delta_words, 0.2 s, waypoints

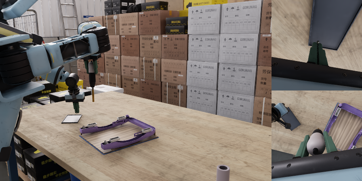R -237 197 1380, 7 98 20, 94 0 -33, 35. L -381 475 1578, 2 98 19, -100 2 3, 2. Base. Camera 514, 0 22 98, 100 2 0

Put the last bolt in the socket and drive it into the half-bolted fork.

R up 1 close 35 L right 3 up 5 near 2 tipaway 3 cw 16 tipright 1 close 1 B500500500
